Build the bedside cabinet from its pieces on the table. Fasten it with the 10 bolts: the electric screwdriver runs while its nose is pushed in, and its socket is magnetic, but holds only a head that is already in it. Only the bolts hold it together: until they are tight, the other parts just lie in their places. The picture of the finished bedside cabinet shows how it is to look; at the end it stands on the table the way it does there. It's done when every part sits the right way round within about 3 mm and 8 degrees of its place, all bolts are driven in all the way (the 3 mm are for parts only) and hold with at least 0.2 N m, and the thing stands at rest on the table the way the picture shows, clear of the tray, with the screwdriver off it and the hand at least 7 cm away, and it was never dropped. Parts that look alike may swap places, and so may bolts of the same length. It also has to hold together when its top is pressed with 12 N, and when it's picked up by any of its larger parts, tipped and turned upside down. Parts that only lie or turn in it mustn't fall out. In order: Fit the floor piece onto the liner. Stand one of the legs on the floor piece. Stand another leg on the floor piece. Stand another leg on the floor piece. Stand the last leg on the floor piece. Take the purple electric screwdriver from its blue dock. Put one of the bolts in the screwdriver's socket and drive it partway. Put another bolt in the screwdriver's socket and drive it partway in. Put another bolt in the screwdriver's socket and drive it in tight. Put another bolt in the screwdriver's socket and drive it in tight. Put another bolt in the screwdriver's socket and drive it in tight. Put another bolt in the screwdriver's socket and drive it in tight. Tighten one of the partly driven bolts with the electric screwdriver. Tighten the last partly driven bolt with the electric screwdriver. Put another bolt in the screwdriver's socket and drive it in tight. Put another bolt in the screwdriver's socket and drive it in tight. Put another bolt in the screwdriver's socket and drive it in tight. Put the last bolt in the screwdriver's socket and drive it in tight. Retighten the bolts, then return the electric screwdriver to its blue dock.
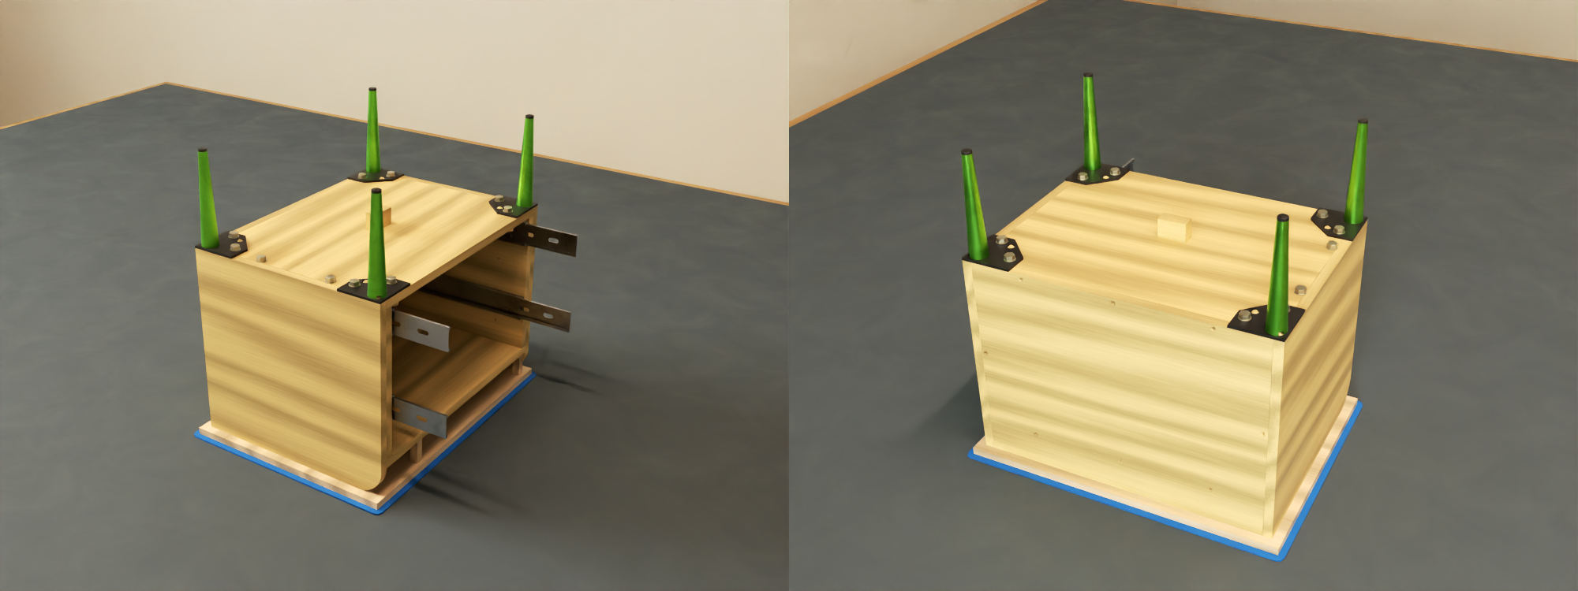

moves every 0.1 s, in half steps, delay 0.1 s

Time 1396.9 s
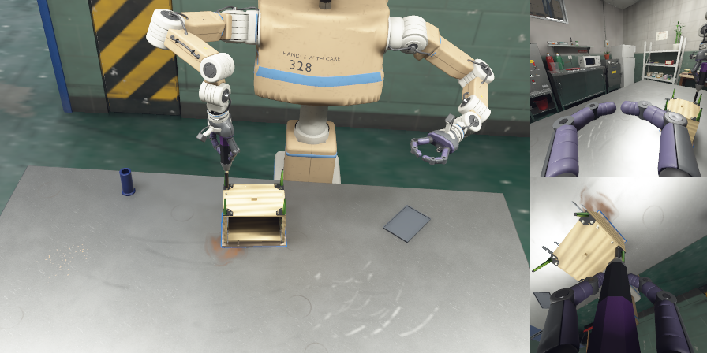C541 R485781597509599509427500569027t500474646i500518646e442695627 L623760574428501430430499572005t500511630i500489631e689757677

hold
R498494502
hold
hold
hold
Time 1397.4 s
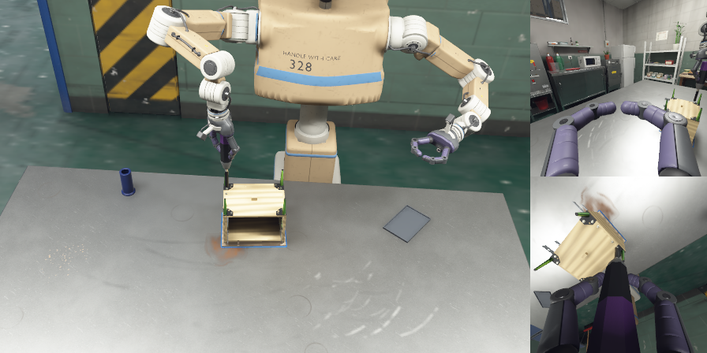C541 R485780597508599509427500569027t500474646i500518646e443693627 L623760574428501430430499572005t500511630i500489631e689757677

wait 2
R500486502
R500474502
R500466502
R498466502e506476506
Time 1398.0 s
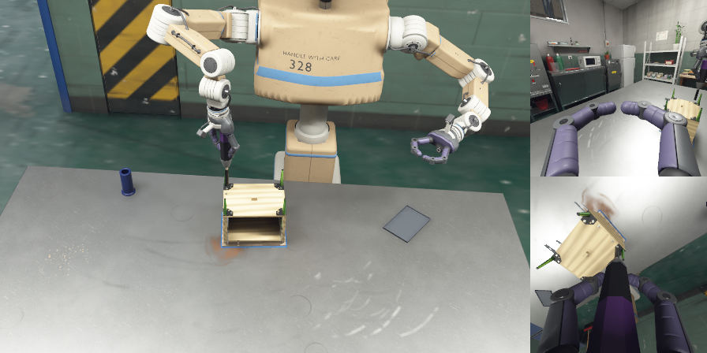C541 R485778597509599509427500569027t500474646i500518646e443692628 L623760574428501430430499572005t500511630i500489631e689757677

R498476504
R498486502
hold
hold
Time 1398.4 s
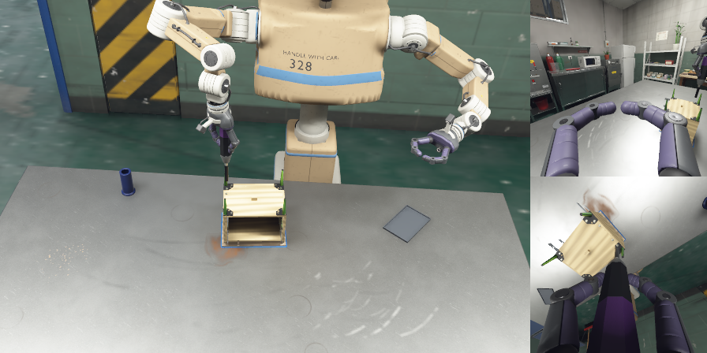C541 R485774597509599509427500569027t500474646i500518646e443689629 L623760574428501430430499572005t500511630i500489631e689757677

hold
hold
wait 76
R500486502
R500468502
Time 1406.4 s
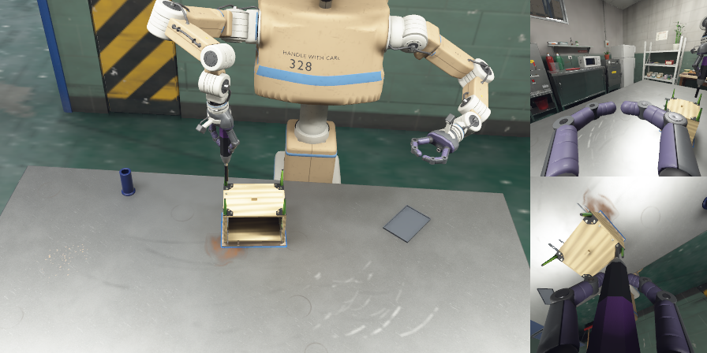C541 R485774597508599509427500569027t500474646i500518646e443689629 L623760574428501430430499572005t500511630i500489631e689757677

R498444502e513460515
R492422502e519442527
R474428503e513444533
R444462504
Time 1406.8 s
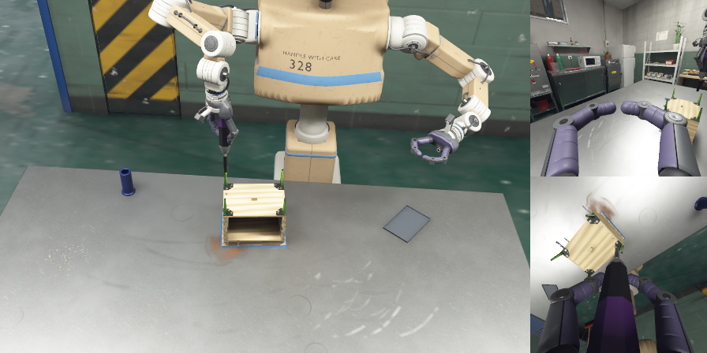C541 R484763597509599509427500569027t500474646i500518646e445682632 L623760574428501430430499572005t500511630i500489631e689757677

R426508505
R432550505
R446574504
R460580504i500462477
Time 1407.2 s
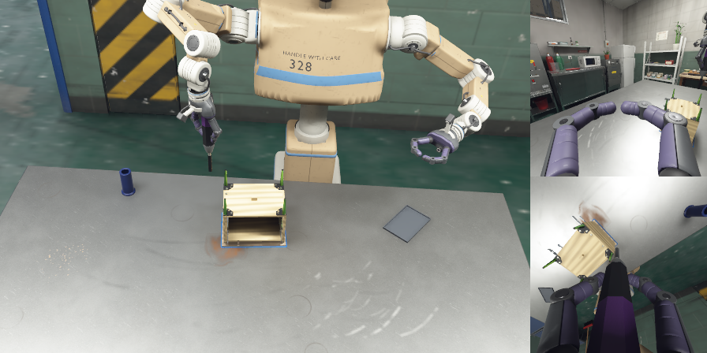C541 R471767597509599509428500569027t500474645i500518646e441681637 L623760574428501430430499572005t500511630i500489631e689757677

R470570503
R478554503
R486532503
R494510502
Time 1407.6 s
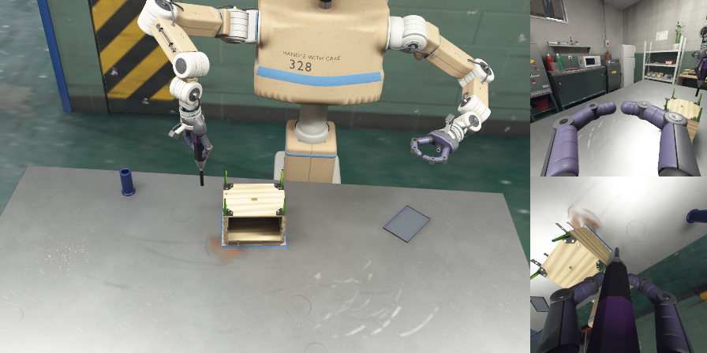C541 R465781597509599510427500569027t500474646i500518646e436690636 L623760574428501430430499572005t500511630i500489631e689757677

hold
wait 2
R500496502
hold
B500494496
